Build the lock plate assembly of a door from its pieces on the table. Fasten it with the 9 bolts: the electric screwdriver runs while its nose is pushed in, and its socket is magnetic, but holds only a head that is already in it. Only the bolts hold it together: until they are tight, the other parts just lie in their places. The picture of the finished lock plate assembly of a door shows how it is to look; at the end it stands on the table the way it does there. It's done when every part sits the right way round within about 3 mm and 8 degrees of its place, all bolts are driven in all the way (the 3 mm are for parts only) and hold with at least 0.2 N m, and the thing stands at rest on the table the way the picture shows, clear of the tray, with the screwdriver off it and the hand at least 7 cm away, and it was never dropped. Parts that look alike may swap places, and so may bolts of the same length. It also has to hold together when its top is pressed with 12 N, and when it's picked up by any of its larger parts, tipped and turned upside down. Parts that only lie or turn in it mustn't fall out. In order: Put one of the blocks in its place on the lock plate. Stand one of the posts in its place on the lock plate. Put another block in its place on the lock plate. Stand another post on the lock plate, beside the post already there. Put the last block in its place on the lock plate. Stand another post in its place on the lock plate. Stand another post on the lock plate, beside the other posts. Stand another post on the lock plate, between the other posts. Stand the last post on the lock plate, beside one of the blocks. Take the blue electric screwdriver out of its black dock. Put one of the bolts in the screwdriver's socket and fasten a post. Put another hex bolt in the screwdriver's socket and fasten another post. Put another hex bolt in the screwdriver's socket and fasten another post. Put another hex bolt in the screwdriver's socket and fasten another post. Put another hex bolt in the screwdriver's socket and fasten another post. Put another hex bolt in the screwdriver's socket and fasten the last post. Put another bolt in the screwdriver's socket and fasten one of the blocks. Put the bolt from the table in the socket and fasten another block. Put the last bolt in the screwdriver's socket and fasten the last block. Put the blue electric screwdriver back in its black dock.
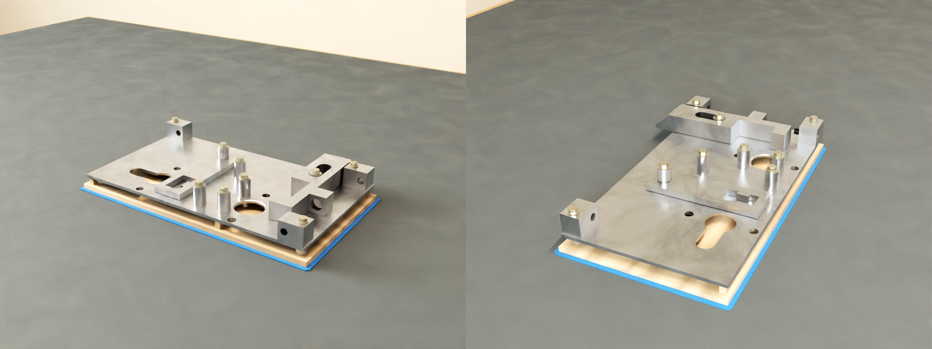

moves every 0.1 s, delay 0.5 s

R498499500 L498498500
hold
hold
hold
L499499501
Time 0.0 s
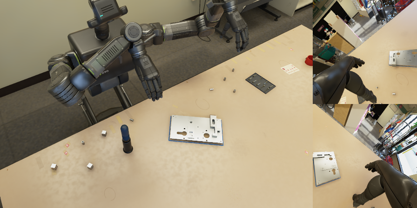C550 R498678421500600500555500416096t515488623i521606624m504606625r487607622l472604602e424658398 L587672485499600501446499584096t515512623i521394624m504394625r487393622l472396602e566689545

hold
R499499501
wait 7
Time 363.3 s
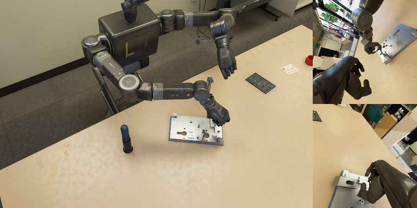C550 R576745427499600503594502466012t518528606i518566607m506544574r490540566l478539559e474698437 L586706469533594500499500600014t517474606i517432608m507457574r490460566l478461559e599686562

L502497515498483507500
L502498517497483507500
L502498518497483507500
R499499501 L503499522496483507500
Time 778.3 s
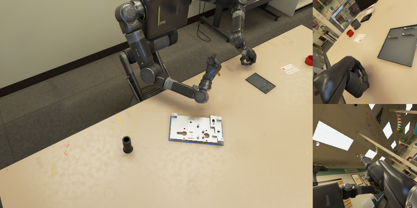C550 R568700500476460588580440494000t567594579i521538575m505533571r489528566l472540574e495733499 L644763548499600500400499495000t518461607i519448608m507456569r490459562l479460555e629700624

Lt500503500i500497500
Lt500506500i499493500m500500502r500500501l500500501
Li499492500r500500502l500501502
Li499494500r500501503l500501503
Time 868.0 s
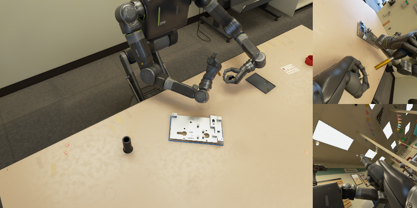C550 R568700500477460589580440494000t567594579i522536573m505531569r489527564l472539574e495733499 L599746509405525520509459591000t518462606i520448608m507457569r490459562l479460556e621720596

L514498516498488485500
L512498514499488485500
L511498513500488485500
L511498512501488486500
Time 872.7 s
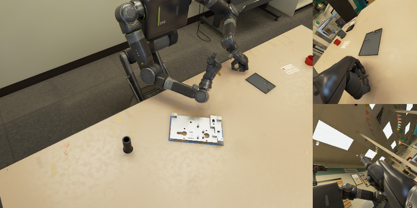C550 R568700500477460589580440494000t567594579i522536573m505531569r489527564l472539574e495733499 L630764538499600500402499522005t517468607i518439608m507457572r491459564l479460558e619716621

L501485507
L501486510
L500489512
L501492512
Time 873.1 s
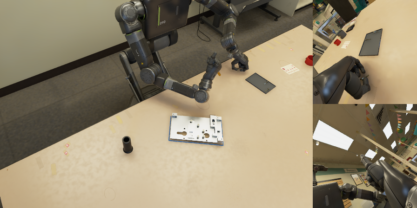C550 R568700500477460589580440494000t567594579i522536573m505531569r489527564l472539574e495733499 L630763538499600500402499522005t517467606i518439608m507457574r491459566l478461559e620715621

L501495510
L500497505
hold
hold
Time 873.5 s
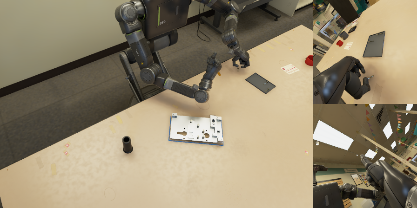C550 R568700500477460589580440494000t567594579i522536573m505531569r489527564l472539574e495733499 L630757541499600500402500522005t517467606i518439608m507457574r491459566l478461559e622710625

hold
hold
hold
hold
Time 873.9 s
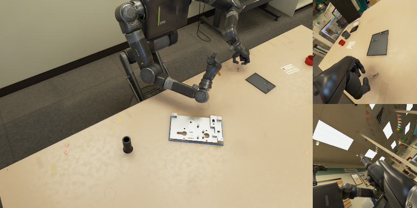C550 R568700500477460589580440494000t567594579i522536573m505531569r489527564l472539574e495733499 L631756544499600500402500522005t517467606i518439608m507457574r491459566l478461559e623707628

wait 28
L497499495500501500500
L496499490500502500500
L495504487500503500500
L495510488501503499500
L496513491
L498513496500501500500
L499509500
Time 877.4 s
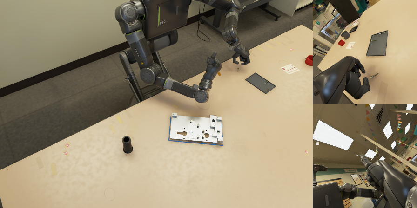C550 R568700500477460589580440494000t567594579i522536573m505531569r489527564l472539574e495733499 L630756542499600500403499523005t517467606i518439608m507457574r491459566l478461559e623709626

hold
hold
hold
hold
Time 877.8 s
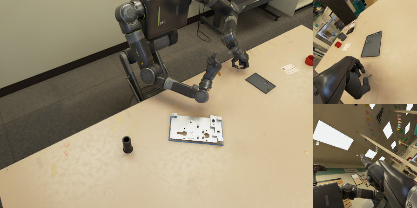C550 R568700500477460589580440494000t567594579i522536573m505531569r489527564l472539574e495733499 L629760539500600501403500526005t517467606i518439608m507457574r491459566l478461559e621713623

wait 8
L499500499
L499503498
L498504499
L499504500
L499503500
L499503500
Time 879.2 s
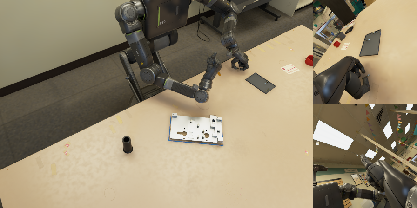C550 R568700500477460589580440494000t567594579i522536573m505531569r489527564l472539574e495733499 L629762539499600500403499526005t517467606i518439608m507457574r491459566l478461559e621714623

L499502500
L499502500
L499501500500499500500
Lt500499500i499500501
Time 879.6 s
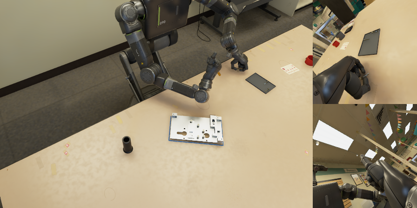C550 R568700500477460589580440494000t567594579i522536573m505531569r489527564l472539574e495733499 L629764538499600500403499526005t517467606i518439608m507457574r491459566l478461559e620715623

L499500501500500500500t500495500i500504501
hold
Li500505500
Li500505500
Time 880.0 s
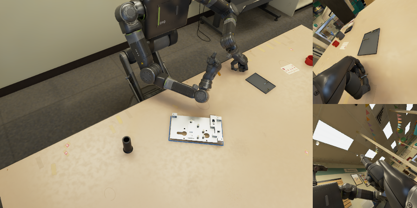C550 R568700500477460589580440494000t567594579i522536573m505531569r489527564l472539574e495733499 L629765538500600500403500526004t517467606i518439607m507457574r491459566l478461559e620715622

Lt500499500i500505500
Lt500499500i500505500
Lt500498500
L498500500t500501500i500501500
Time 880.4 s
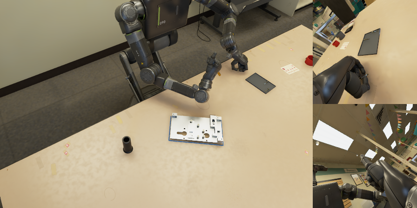C550 R568700500477460589580440494000t567594579i522536573m505531569r489527564l472539574e495733499 L629765538500600500403500526000t517464606i518442608m507457574r491459566l478461559e620715623

Lt500498499i500501499m500500499r499500499l501500499
Lm500500497r499500497l501500498
Li501502499
Lm500500497r500500497l500500497
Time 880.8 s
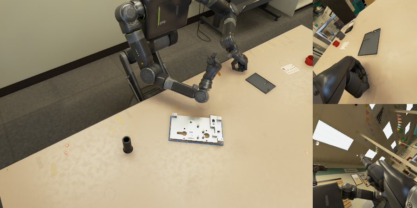C550 R568700500477460589580440494000t567594579i522536573m505531569r489527564l472539574e495733499 L629765538500600500403500525000t517462607i519447608m507457574r491459566l478461559e620715623

Li500502500m500500497
Lt501498499r500499498e467535504
Ll500499499
L498500503
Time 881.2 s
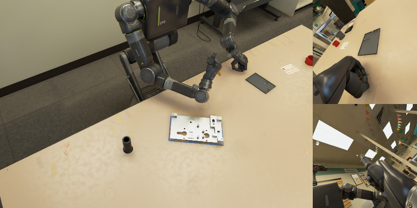C550 R568700500477460589580440494000t567594579i522536573m505531569r489527564l472539574e495733499 L629765538500600500403500525000t517462606i519447607m507457572r490459564l479461559e620715623

L500497501
L500495501
L499492500
L498490500
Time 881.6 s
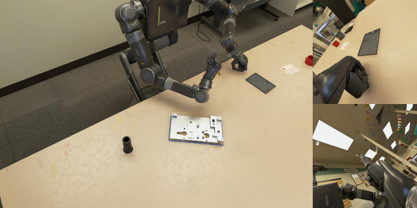C550 R568700500477460589580440494000t567594579i522536573m505531569r489527564l472539574e495733499 L629765538499600499403499526000t518461606i519447608m507457568r490459561l479461556e612724623

L499489500m500500501
L500489500
L500489500
L499492500
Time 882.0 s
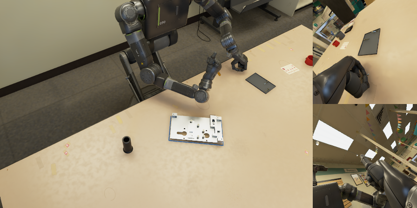C550 R568700500477460589580440494000t567594579i522536573m505531569r489527564l472539574e495733499 L629764538500600500403500526000t518461606i519448608m507457568r490459561l478460555e612723624

Lr500500501
Lt499499500
hold
hold
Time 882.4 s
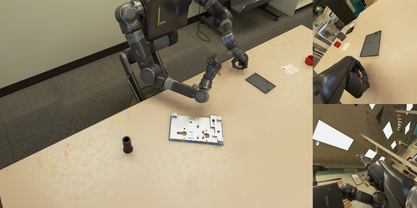C550 R568700500477460589580440494000t567594579i522536573m505531569r489527564l472539574e495733499 L629760538500600500403500526000t518461606i519448608m507457569r490459561l478460555e613722623

Lt500498499i500503498
hold
Ll501501501
hold
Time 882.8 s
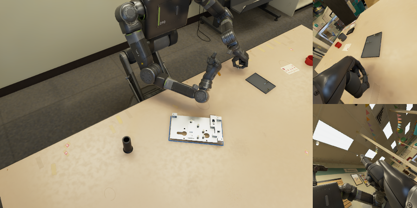C550 R568700500477460589580440494000t567594579i522536573m505531569r489527564l472539574e495733499 L629759538500600500403500526000t518462606i519448608m507457569r490459562l478460555e613722623

hold
hold
hold
hold
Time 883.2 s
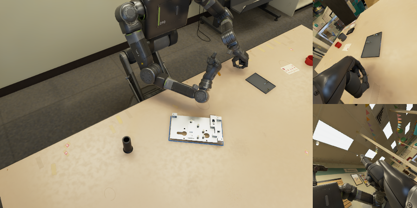C550 R568700500477460589580440494000t567594579i522536573m505531569r489527564l472539574e495733499 L629759538500600500403500526000t517461606i519448608m507457569r490459562l479460556e613722623

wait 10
Li501503498
hold
hold
hold
hold
hold
hold
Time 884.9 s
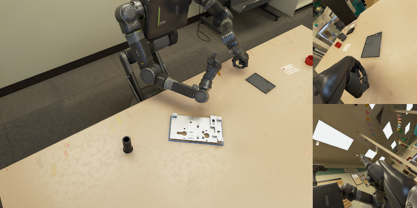C550 R568700500477460589580440494000t567594579i522536573m505531569r489527564l472539574e495733499 L629759538500600500403500526000t517461606i519448608m507457569r490459562l479460556e613722623

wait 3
Lt501499500
hold
hold
L500494500500499500500
L500489502500498500500t500498499
L500494502500498500500i500502499
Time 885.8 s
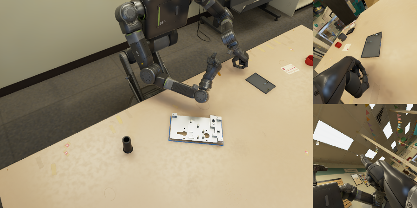C550 R568700500477460589580440494000t567594579i522536573m505531569r489527564l472539574e495733499 L629759538500600500403500526000t517461606i520448608m507457569r490459562l479460556e613722623

L500506502500497500500
L500512501
L498512500
L498507500
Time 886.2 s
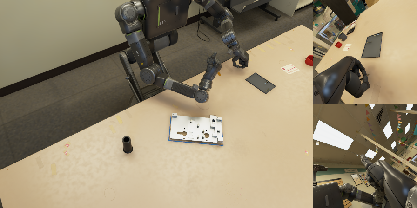C550 R568700500477460589580440494000t567594579i522536573m505531569r489527564l472539574e495733499 L629757539500600500403500524000t518462607i520448608m507457569r490459562l479460556e613722623

L498503500
hold
L499499500
hold
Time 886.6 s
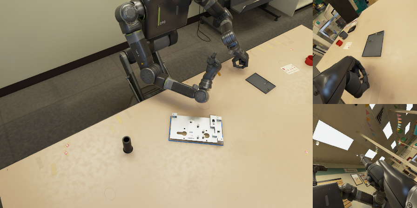C550 R568700500477460589580440494000t567594579i522536573m505531569r489527564l472539574e495733499 L629761539499600500402499522000t518462607i519448608m507457569r490459562l479460556e612723623

hold
L499500500
L499503500
L499505500
L499506500
L499504500t500499499i500501499
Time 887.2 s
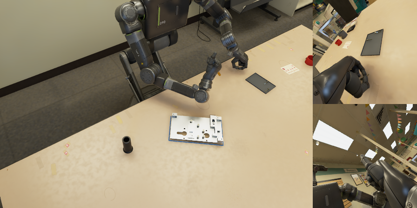C550 R568700500477460589580440494000t567594579i522536573m505531569r489527564l472539574e495733499 L629762539499600500402499522000t518462607i519448608m507457569r490459562l479460556e612724623

Lt500499500i500501500
Lt500501500i500499500
Lt500502500i500498500
Lt500503500i500497500
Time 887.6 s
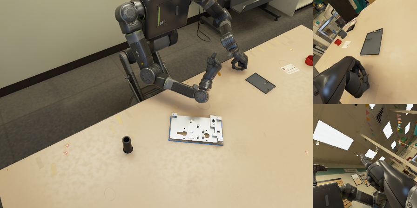C550 R568700500477460589580440494000t567594579i522536573m505531569r489527564l472539574e495733499 L629764539499600500402499522000t518462607i519448608m507457569r490459562l479460556e611724623

Lt500506500i499492500m500500502r500500501l500500501
Li499492500r500500502l500500502
Lt500503500m499500504r500501503
Lr500500502l500500502
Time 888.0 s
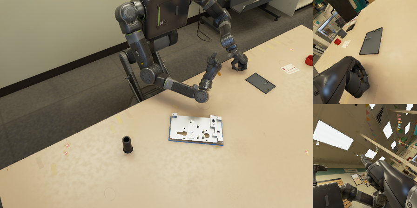C550 R568700500477460589580440494000t567594579i522536573m505531569r489527564l472539574e495733499 L629764539499600500402499522000t518463607i519447608m507457569r490459562l479460556e611724623

Lr500500502
L499497500m500500501r500500501l500500501
L499492500
L500488501
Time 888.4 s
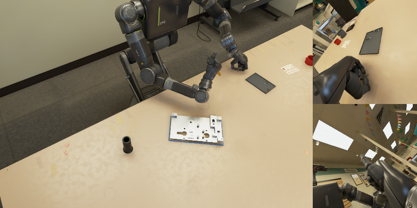C550 R568700500477460589580440494000t567594579i522536573m505531569r489527564l472539574e495733499 L629764539499600500402499522005t518468607i518439608m507457572r490459564l479461558e611724623

L501485504e507492502
L501485508
L502487511
L501490511
L501493510
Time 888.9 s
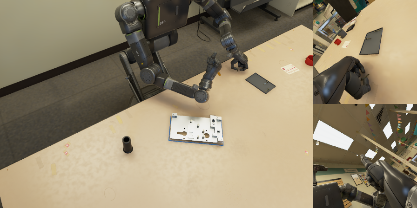C550 R568700500477460589580440494000t567594579i522536573m505531569r489527564l472539574e495733499 L629763539499600500402499522005t518468607i518438608m506457574r490459566l478461559e611724623

L501495508
hold
hold
hold
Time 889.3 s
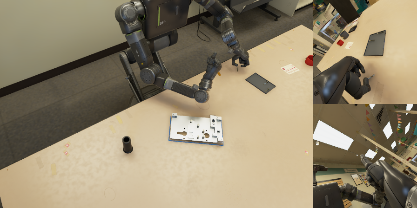C550 R568700500477460589580440494000t567594579i522536573m505531569r489527564l472539574e495733499 L630757543500600500402500522006t518468607i518438608m506457574r490459566l478461559e614720627

hold
hold
hold
hold
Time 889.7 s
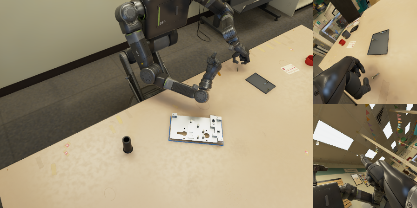C550 R568700500477460589580440494000t567594579i522536573m505531569r489527564l472539574e495733499 L631756545499600500402499522006t518468607i518438608m506457574r490459566l478461559e614718629

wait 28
L499499500500501500500
L499499499500506500500
L498499499500512500500
L498499498500517500500
L498498497500519500500
L498498497500519500500
L498498497500519500500
L499499498500519500500
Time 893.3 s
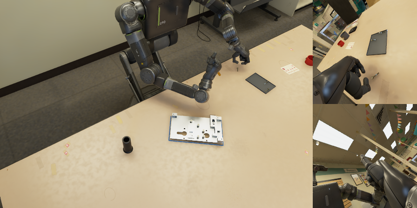C550 R568700500477460589580440494000t567594579i522536573m505531569r489527564l472539574e495733499 L631756545499600500404499527006t518468607i518438608m506457574r490459566l478461559e615717630

L499499498499520500500e511470511
L498499498499520500500
L499499498500519500500
L499498497500519500500
